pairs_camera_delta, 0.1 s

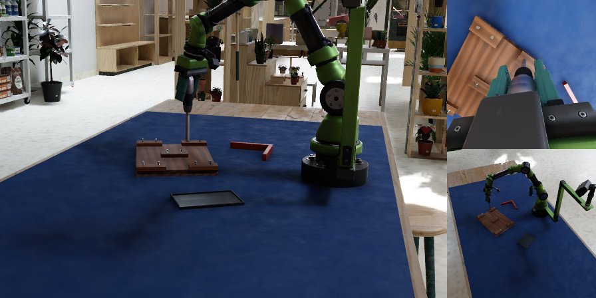R -115 -161 1820, -23 90 37, 58 -18 79, 37. Camera 434, 2 -97 -23

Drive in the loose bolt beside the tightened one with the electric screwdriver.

position x=+1 y=+7 z=+1 rotation rx=-0.1 ry=+0.1 rz=-0.2 grip=-37
